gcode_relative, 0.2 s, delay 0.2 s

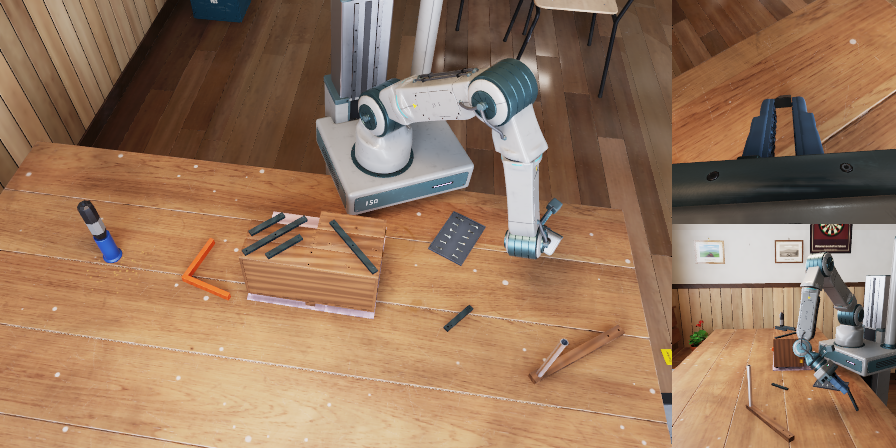R 374 314 837, -43 65 -62, 83 55 0, 14. Base. Camera 996 -430 1937, -57 19 -80, 30 95 0

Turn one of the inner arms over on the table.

G91 G1 X8.7 Y-12.8 Z-11.8 A-9.7 B-6.3 C1.0 S9.4
